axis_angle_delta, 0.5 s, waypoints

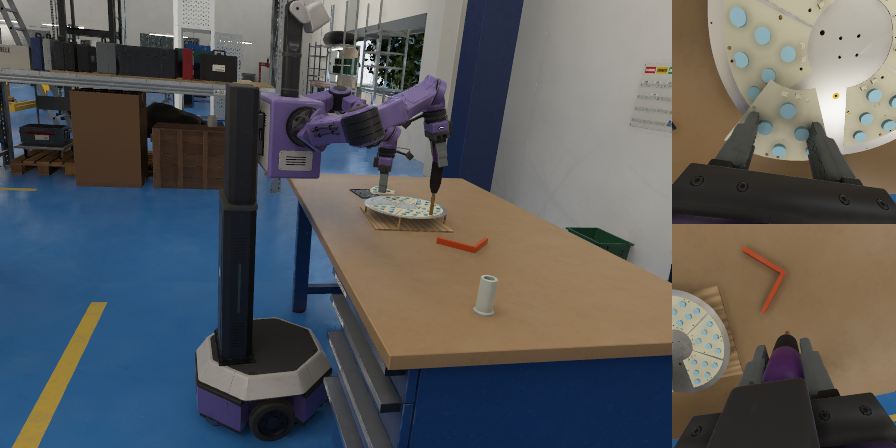R 446 -358 283, 25 -5 -97, -18 -98 1, 37. L 446 50 101, 0 1 -100, -43 -90 0, 57. Base. Camera -311 -1701 523, 30 91 -29, 95 -29 8

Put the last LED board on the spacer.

right position: -0.1 0.0 0.1; gripper: 0.0
left position: -1.0 -3.5 -2.8; rotation: -0.02 0.01 -1.00 12.9; gripper: 4.7
base: 0.0 0.0 0.0
